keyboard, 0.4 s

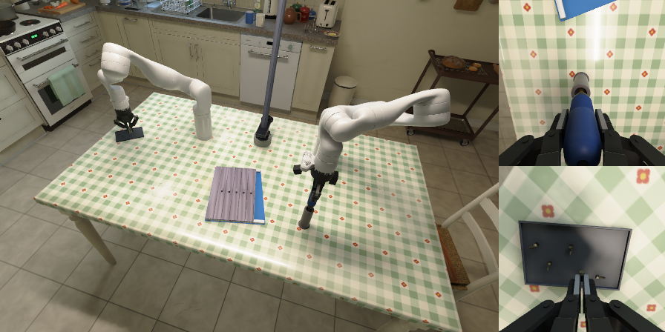R -626 892 1146, 0 100 0, 89 0 45, 2. L 270 735 596, 0 100 0, 29 0 96, 33. Camera 1705, 3 71 70, 100 -4 0

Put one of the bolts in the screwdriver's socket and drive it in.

R> d44 r39 s40 k1 q21 l5 x2 L> d1 r84 w1 x33
